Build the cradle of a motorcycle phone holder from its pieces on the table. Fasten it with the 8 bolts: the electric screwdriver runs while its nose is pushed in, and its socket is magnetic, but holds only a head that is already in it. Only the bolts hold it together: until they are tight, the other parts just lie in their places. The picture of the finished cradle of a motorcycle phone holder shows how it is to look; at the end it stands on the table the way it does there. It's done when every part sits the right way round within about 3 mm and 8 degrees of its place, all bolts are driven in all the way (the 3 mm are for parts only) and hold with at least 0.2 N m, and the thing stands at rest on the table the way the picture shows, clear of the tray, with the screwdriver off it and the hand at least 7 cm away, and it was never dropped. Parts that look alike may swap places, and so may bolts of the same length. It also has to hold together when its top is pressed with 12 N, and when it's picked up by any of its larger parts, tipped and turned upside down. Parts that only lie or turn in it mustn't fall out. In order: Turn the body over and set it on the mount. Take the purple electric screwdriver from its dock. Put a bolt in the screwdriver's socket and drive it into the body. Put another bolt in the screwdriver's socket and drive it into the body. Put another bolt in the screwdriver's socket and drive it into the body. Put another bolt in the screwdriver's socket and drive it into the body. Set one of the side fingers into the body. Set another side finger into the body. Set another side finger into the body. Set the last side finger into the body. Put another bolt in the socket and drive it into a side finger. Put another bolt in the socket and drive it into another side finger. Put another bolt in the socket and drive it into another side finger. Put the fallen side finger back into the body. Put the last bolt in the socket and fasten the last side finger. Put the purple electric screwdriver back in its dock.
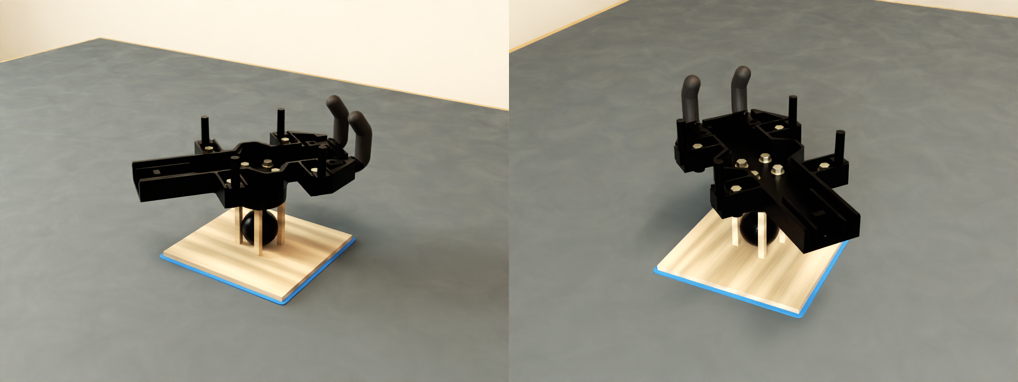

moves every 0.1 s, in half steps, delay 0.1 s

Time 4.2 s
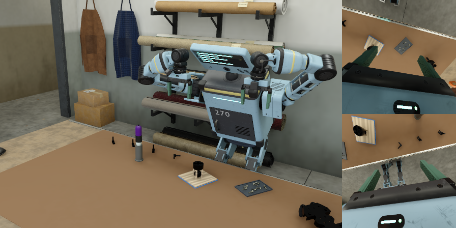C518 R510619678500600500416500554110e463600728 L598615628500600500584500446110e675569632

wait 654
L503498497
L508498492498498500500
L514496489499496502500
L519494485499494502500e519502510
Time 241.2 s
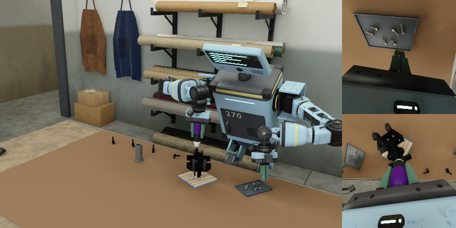C518 R531652621500600500405500531034e494608688 L608693594500595469595509528004e683635597

R498514500 L444474525536460547500
R500518500 L442474524540460548500e523504509
R500518500 L440474524543462545500
L438472525547464545500
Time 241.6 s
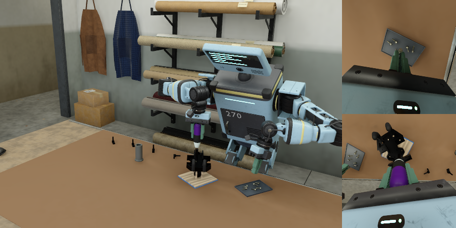C518 R531653621500600500405500531034e493609688 L596687600472596491576528559004e687636598

L434470524549468544500
R498516500 L434468524553470541500
L434466525554474539500
L433462528554480539500e497524505
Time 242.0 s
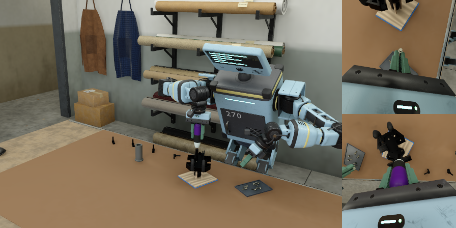C518 R531654621500600499405500531034e493609688 L582680605443581515550519584004e690639600

L440464524549486536500
L453472517538492530500
R500514502 L469482509523496519500
R500514500 L486492503510498508500
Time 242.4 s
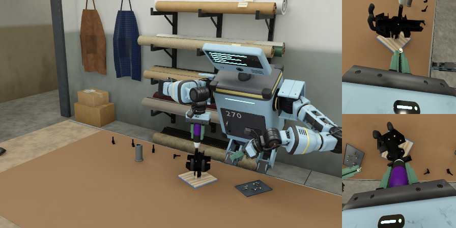C518 R531654621500600500405500531035e493609688 L570673610424557531539501592004e688645601

hold
hold
hold
hold
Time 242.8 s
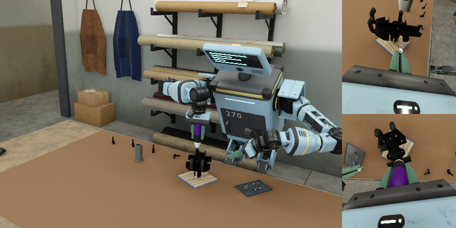C518 R532654621500600499405500530035e493609688 L569672610423555532539500592004e688646601

R496516501
hold
R496516501
hold
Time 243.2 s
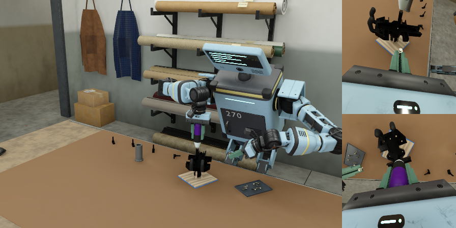C518 R531654621500600499405501530034e493609688 L569672610423555532539500592004e688646601

hold
L498500500
hold
R496516501
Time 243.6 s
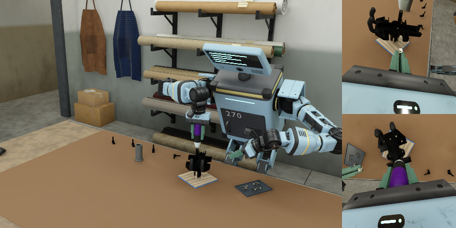C518 R531654621501600499405501530035e493609688 L569672610423555532539500592004e688646601

hold
hold
hold
hold
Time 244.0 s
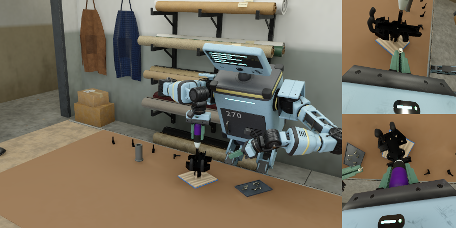C518 R531654621501600499405501530035e493609688 L569672610423555532539500592004e688646601

hold
hold
hold
hold
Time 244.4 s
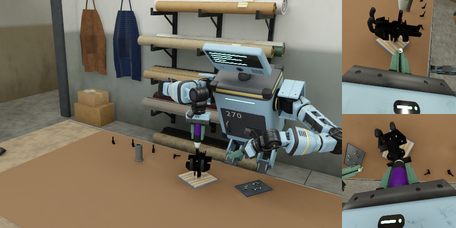C518 R531654621500600499405501530034e493609688 L569672610423555532539500592004e688646601

hold
hold
hold
hold
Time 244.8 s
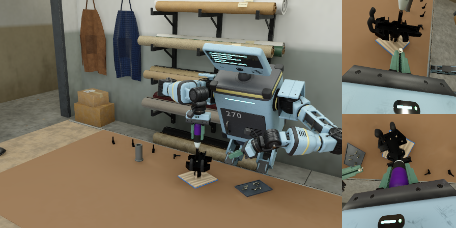C518 R531654621501600499405501530034e493609688 L569672610423555532539500592004e688646601

hold
hold
hold
hold
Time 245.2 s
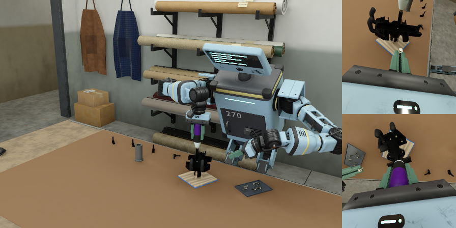C518 R531654621501600499405501530034e493609688 L569672610423555532539500592004e688646601

hold
hold
R497510503
R497504503
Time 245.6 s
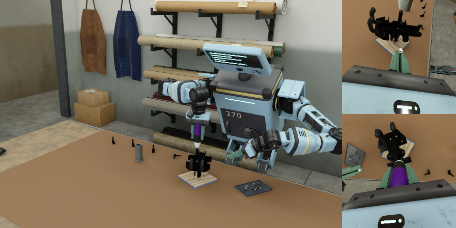C518 R531654621501600499405501530035e493609688 L569672610423555532539500592004e688646601

R497498503
R497496503
R496492501
R496488501
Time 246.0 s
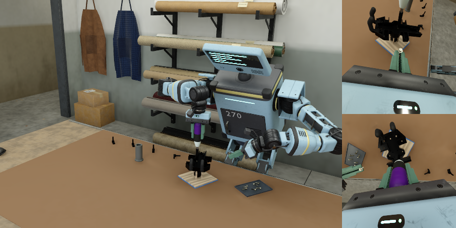C518 R531653621501600499405501531035e493609688 L569672610423555532539500592004e688646601

R498482500
R499482502
hold
R500496500
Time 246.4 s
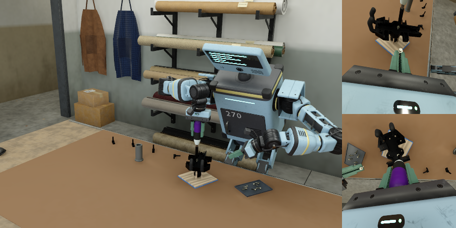C518 R531651622500600500405500531035e494607688 L569672610423555532539500592004e688646601

hold
hold
hold
hold
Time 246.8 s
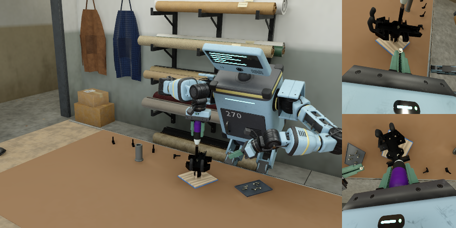C518 R531651621500600500405500531035e494607688 L569672610423555532539500592004e688646601

hold
hold
hold
hold
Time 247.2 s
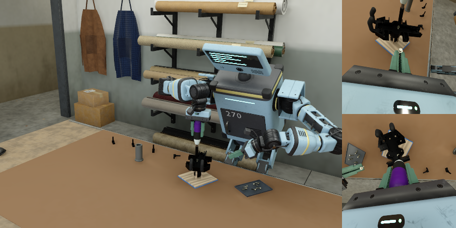C518 R531651621500600500405500531035e494607688 L569672610423555532539500592004e688646601

hold
hold
hold
hold
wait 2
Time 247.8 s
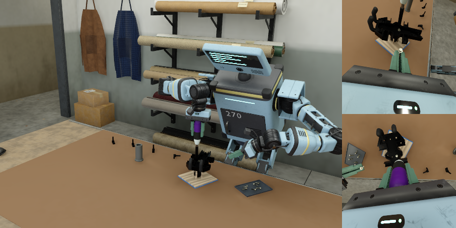C518 R531651621500600500405500531035e494607688 L569672610423555532539500592004e688646601

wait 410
R502498501
R511498504498500500500
R519500504496500501500
R517504502496500501500
R509506502
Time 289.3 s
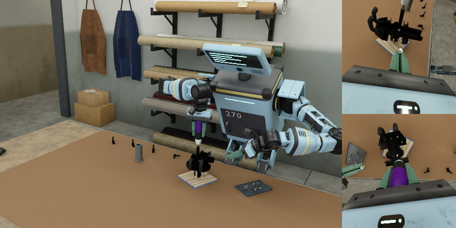C518 R533651622499600499405500531035e494607688 L569672610423555532539500592004e688646601

R502508501
R500506502
hold
hold
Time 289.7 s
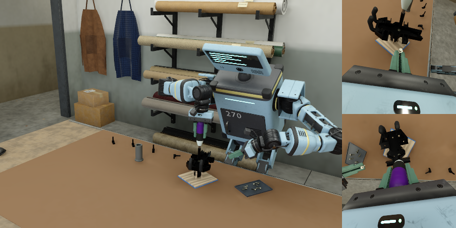C518 R534653622499600498405500531035e494608688 L569672610423555532539500592004e688646601

R500498500
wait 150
R502502500
R501504498
R500506498
R500506500
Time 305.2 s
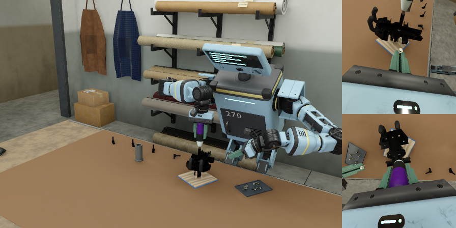C518 R534653622499600498405500531035e494609688 L569672610423555532539500592004e688646601

R500506500
R502506500
R502510500
R500512500500500498500
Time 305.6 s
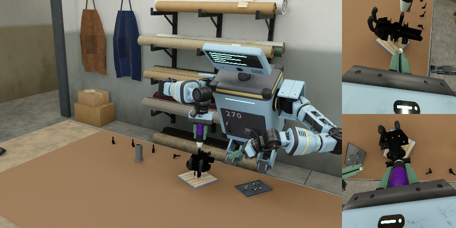C518 R534654622499600498405500531035e494609687 L569672610423555532539500592004e688646601

R500512500
hold
hold
hold
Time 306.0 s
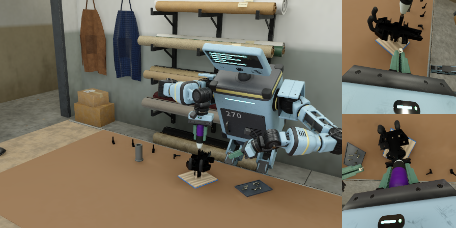C518 R534656622499600498405500531035e493610688 L569672610423555532539500592004e688646601

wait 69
R502502500
R502498500
R502494500
R502492500
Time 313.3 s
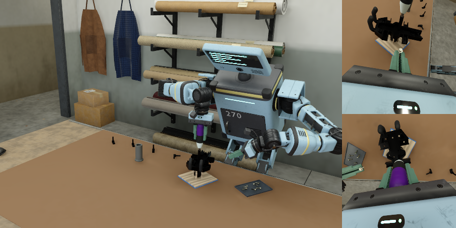C518 R534655622499600498405500531035e494610688 L569672610423555532539500592004e688646601

R502488500
R500488500
R500488500
R500490500
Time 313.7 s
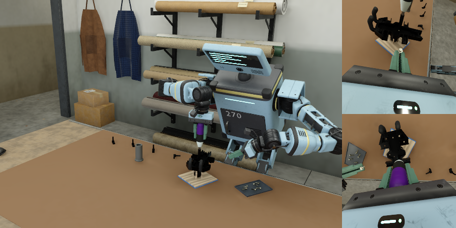C518 R534654622499600498405500531035e494609688 L569672610423555532539500592004e688646601

R500488502
R500488502
R502488500
R500488500
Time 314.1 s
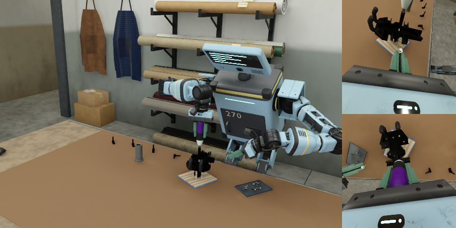C518 R534652622500600498405500531035e494608688 L569672610423555532539500592004e688646601

R500484500
R498478500
R498472500e503480503
R500472500
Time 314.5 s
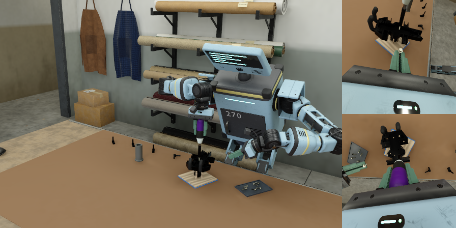C518 R534649622500600498405501531035e494607688 L569672610423555532539500592004e688646601

R502476500
R502486501
hold
hold
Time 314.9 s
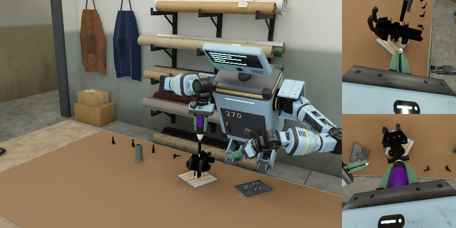C518 R534644622500600498405501531035e495603688 L569672610423555532539500592004e688646601

hold
hold
hold
hold
hold
hold
R500498500
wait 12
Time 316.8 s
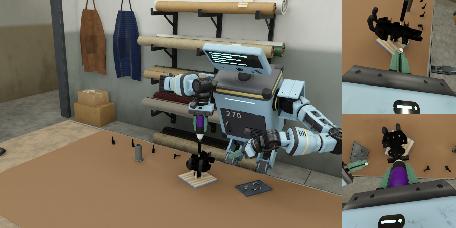C518 R534644622500600498405500531035e495604688 L569672610423555532539500592004e688646601

hold
hold
hold
hold
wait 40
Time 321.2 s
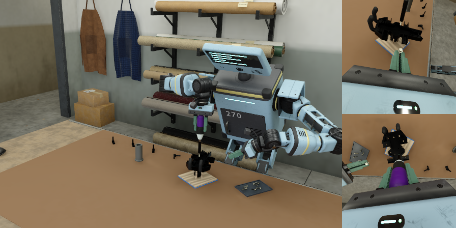C518 R534644622500600498405500531035e495604688 L569672610423555532539500592004e688646601

hold
hold
hold
hold
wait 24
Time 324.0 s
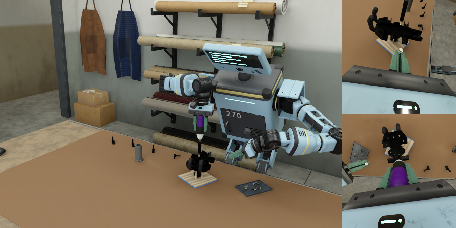C518 R534644622500600498405500531035e495604688 L569672610423555532539500592004e688646601

hold
hold
hold
hold
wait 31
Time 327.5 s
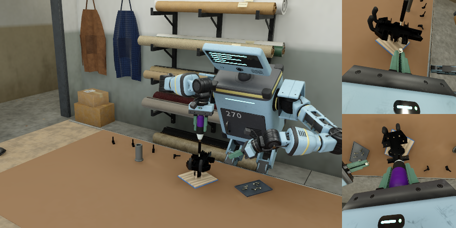C518 R534644622500600498405500531035e495604688 L569672610423555532539500592004e688646601

hold
hold
hold
hold
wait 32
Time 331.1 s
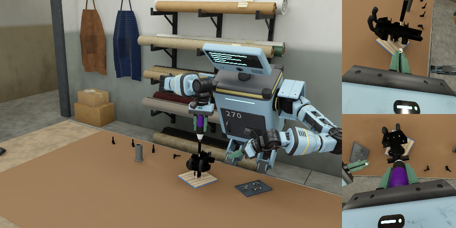C518 R534644622500600498405500531035e495604688 L569672610423555532539500592004e688646601

hold
hold
hold
hold
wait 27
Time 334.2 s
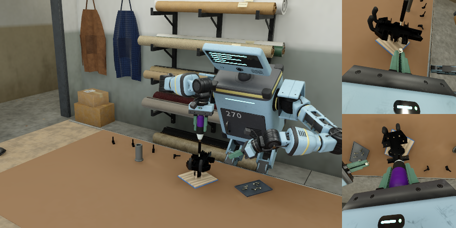C518 R534644622500600498405500531035e495604688 L569672610423555532539500592004e688646601

hold
hold
hold
hold
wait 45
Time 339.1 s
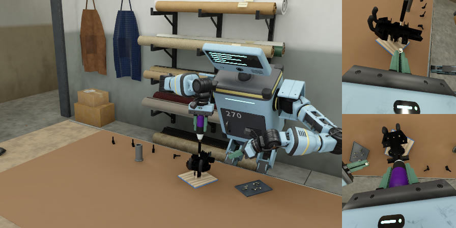C518 R534644622500600498405500531035e495604688 L569672610423555532539500592004e688646601

hold
hold
hold
hold
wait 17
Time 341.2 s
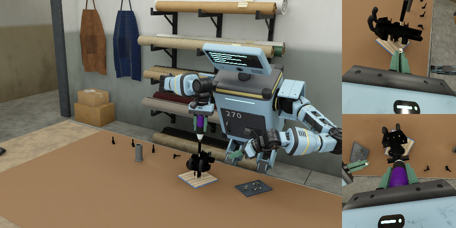C518 R534644622500600498405500531035e495604688 L569672610423555532539500592004e688646601

hold
hold
hold
hold
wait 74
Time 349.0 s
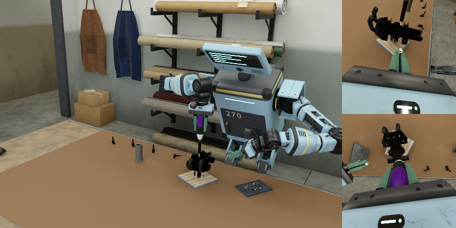C518 R534644622500600498405500531035e495604688 L569672610423555532539500592004e688646601

hold
hold
hold
hold
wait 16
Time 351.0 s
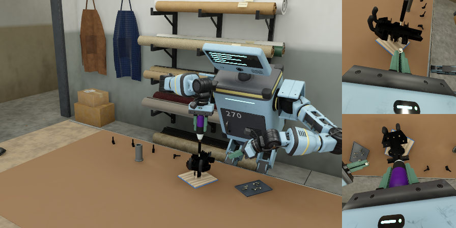C518 R534644622500600498405500531035e495604688 L569672610423555532539500592004e688646601

hold
hold
hold
hold
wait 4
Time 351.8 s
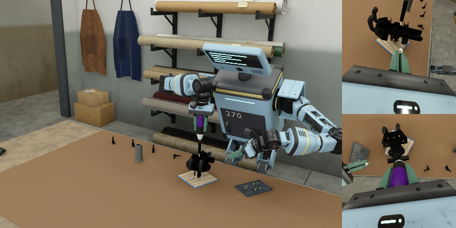C518 R534644622500600498405500531035e495604688 L569672610423555532539500592004e688646601

hold
hold
hold
hold
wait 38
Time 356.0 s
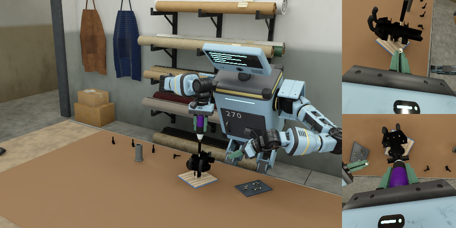C518 R534644622500600498405500531035e495604688 L569672610423555532539500592004e688646601

hold
hold
hold
hold
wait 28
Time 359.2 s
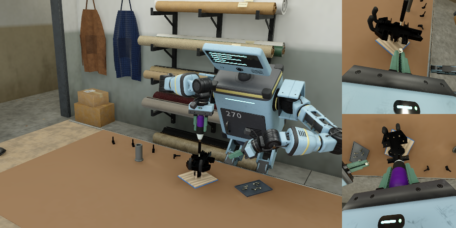C518 R534644622500600498405500531035e495604688 L569672610423555532539500592004e688646601

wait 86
L506500499
L523496493495502495500
L542500484485502487500
L557520479466508475500
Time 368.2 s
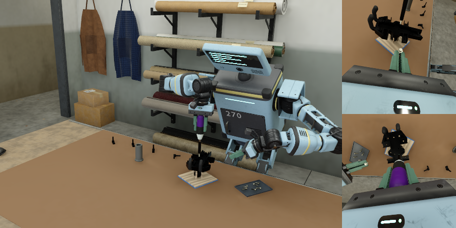C518 R534644622500600498405500531035e495604688 L571672609424557532539500592004e689645601

L562542475448514463500
L562548473443520458500
L562548475443524458500
L562546475445530457500e488480491
